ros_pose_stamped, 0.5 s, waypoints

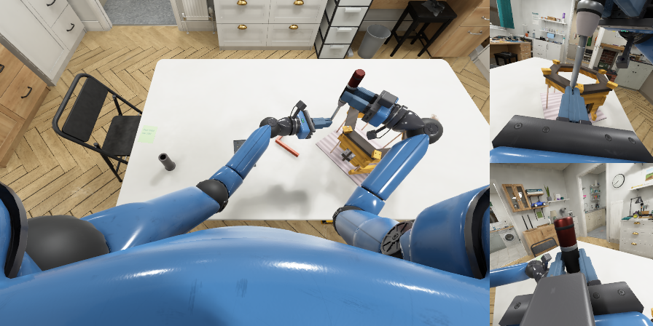R 549 -320 376, 64 77 1, 77 -64 0, 29. L 549 -306 230, 18 -98 -10, -98 -18 0, 2. Base. Head 0 64. Camera 93 0 826, 44 0 -90, 0 -100 0
right_pose: {position: {x: 0.5489, y: -0.3195, z: 0.3760}, orientation: {x: -0.637, y: -0.301, z: -0.642, w: 0.302}}
right_gripper: {position: 0.0295}
left_pose: {position: {x: 0.5491, y: -0.3062, z: 0.2296}, orientation: {x: 0.570, y: -0.475, z: 0.514, w: 0.430}}
left_gripper: {position: 0.0018}
base: {forward: 0.0000, left: 0.0000, turn_left: 0.000}
head: {pan: 0.001, tilt: 1.119}

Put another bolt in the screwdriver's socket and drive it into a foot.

right_pose: {position: {x: 0.5487, y: -0.3193, z: 0.3752}, orientation: {x: -0.638, y: -0.301, z: -0.641, w: 0.302}}
right_gripper: {position: 0.0000}
left_pose: {position: {x: 0.5496, y: -0.3063, z: 0.2367}, orientation: {x: 0.568, y: -0.474, z: 0.516, w: 0.431}}
left_gripper: {position: 0.0000}
base: {forward: 0.0000, left: 0.0004, turn_left: 0.000}
head: {pan: 0.004, tilt: 1.119}
